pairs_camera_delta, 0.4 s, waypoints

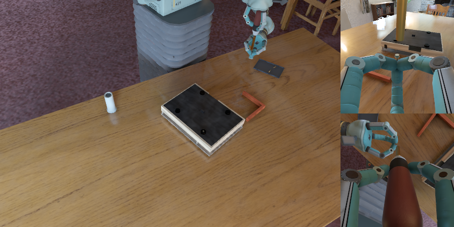R 368 -385 1163, 8 58 81, -71 61 -37, 25, tips 0 -20 145, 23 13 146, -12 7 142. L 391 -283 1304, -46 75 -47, -79 -59 -17, 0, tips 0 7 133, 7 -4 133, -7 -4 132. Base. Camera 1002, 1 -64 -77

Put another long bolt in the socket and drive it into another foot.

R: position x=+14 y=-14 z=+11 rotation rx=-4.8 ry=-4.1 rz=+1.6 grip=-15 thumb thumb_x=+1 thumb_y=+21 thumb_z=-11 index index_x=-32 index_y=-25 index_z=-25 middle middle_x=+18 middle_y=-8 middle_z=-12 | L: position x=+0 y=+0 z=+0 rotation rx=+0.0 ry=+0.0 rz=+0.0 thumb thumb_x=+0 thumb_y=-3 thumb_z=-2 index index_x=-5 index_y=+3 index_z=-3 middle middle_x=+4 middle_y=+2 middle_z=-3 | base forward=+0 left=+0 turn_left=+0.0
